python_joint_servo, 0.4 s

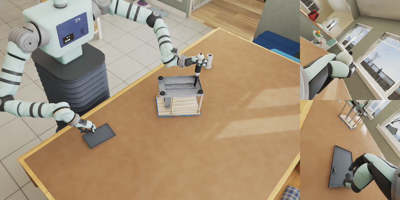R joints 10 47 -21 112 70 -70 10, 407 -244 804, -3 -2 -100, 75 66 -4, 4, tips 14 27 90, 15 51 92, 5 36 62. L joints 65 49 -69 77 133 71 1, 727 275 1086, 94 -33 11, -33 -94 -4, 0, tips 30 -55 85, 16 -30 60, 5 -28 59. Torso joints 279. Base. Camera 1162 -674 1892, -44 54 -72, 77 64 1
right.servo_j([0.169, 0.827, -0.372, 1.953, 1.217, -1.218, 0.175])
right.gripper.move(0.004)
right.move_thumb(0.014, 0.027, 0.090)
right.move_index(0.015, 0.051, 0.092)
right.move_middle(0.005, 0.036, 0.062)
left.servo_j([1.135, 0.860, -1.201, 1.336, 2.323, 1.238, 0.022])
left.gripper.move(0.000)
left.move_thumb(0.030, -0.055, 0.085)
left.move_index(0.016, -0.030, 0.060)
left.move_middle(0.005, -0.028, 0.059)
torso.move(0.279)
base.move(0.000, 0.000, 0.000)

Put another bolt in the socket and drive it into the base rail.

right.gripper.move(0.003)
right.move_thumb(0.015, 0.028, 0.090)
left.servo_j([1.140, 0.848, -1.200, 1.322, 2.327, 1.234, 0.015])
left.move_thumb(0.029, -0.064, 0.080)
left.move_index(0.018, -0.038, 0.041)
left.move_middle(0.005, -0.039, 0.047)
